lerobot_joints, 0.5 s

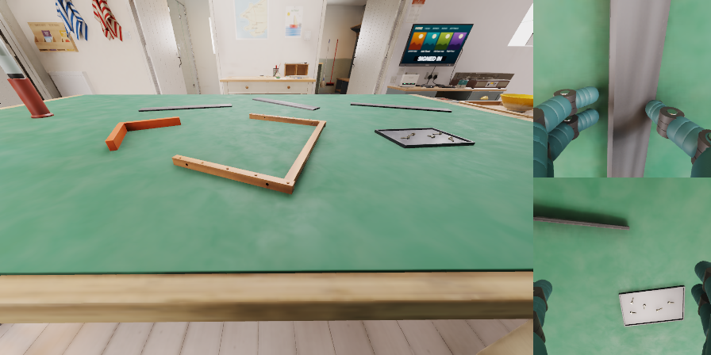R joints 97 113 -59 119 110 -89 -57, 399 -401 164, 0 0 -100, 0 100 0, 126, tips 0 -75 146, 12 74 147, -12 74 147. L joints 93 96 -84 68 -73 74 -53, 491 607 19, -3 3 -100, 71 -71 -4, 43, tips 0 31 146, 12 -29 146, -12 -29 146. Torso joints 357. Base. Camera 181 -1 138, 84 -1 -54, -1 -100 0
{"right_j1.pos": 96.7, "right_j2.pos": 113.4, "right_j3.pos": -58.9, "right_j4.pos": 119.5, "right_j5.pos": 109.6, "right_j6.pos": -89.3, "right_j7.pos": -56.7, "right_grip.pos": 100, "right_thumb_x.pos": 0.0, "right_thumb_y.pos": -74.9, "right_thumb_z.pos": 145.6, "right_index_x.pos": 11.5, "right_index_y.pos": 73.7, "right_index_z.pos": 146.7, "right_middle_x.pos": -11.5, "right_middle_y.pos": 73.7, "right_middle_z.pos": 146.7, "left_j1.pos": 93.0, "left_j2.pos": 96.3, "left_j3.pos": -84.3, "left_j4.pos": 68.2, "left_j5.pos": -73.3, "left_j6.pos": 73.7, "left_j7.pos": -52.8, "left_grip.pos": 34, "left_thumb_x.pos": 0.0, "left_thumb_y.pos": 30.6, "left_thumb_z.pos": 145.9, "left_index_x.pos": 11.5, "left_index_y.pos": -29.3, "left_index_z.pos": 146.4, "left_middle_x.pos": -11.5, "left_middle_y.pos": -29.3, "left_middle_z.pos": 146.4, "t1.pos": 356.7, "forward.pos": 0.0, "left.pos": 0.0, "turn_left.pos": 0.0}

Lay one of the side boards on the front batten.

{"right_j1.pos": 96.7, "right_j2.pos": 113.4, "right_j3.pos": -58.9, "right_j4.pos": 119.3, "right_j5.pos": 109.8, "right_j6.pos": -89.3, "right_j7.pos": -56.7, "right_grip.pos": 100, "right_thumb_x.pos": 0.0, "right_thumb_y.pos": -74.9, "right_thumb_z.pos": 145.6, "right_index_x.pos": 11.5, "right_index_y.pos": 73.6, "right_index_z.pos": 146.8, "right_middle_x.pos": -11.5, "right_middle_y.pos": 73.6, "right_middle_z.pos": 146.8, "left_j1.pos": 92.7, "left_j2.pos": 95.7, "left_j3.pos": -84.1, "left_j4.pos": 68.2, "left_j5.pos": -72.9, "left_j6.pos": 73.0, "left_j7.pos": -52.5, "left_grip.pos": 29, "left_thumb_x.pos": 0.0, "left_thumb_y.pos": 27.0, "left_thumb_z.pos": 144.5, "left_index_x.pos": 11.5, "left_index_y.pos": -27.3, "left_index_z.pos": 146.4, "left_middle_x.pos": -11.5, "left_middle_y.pos": -27.3, "left_middle_z.pos": 146.4, "t1.pos": 356.6, "forward.pos": 0.1, "left.pos": -0.2, "turn_left.pos": 0.0}
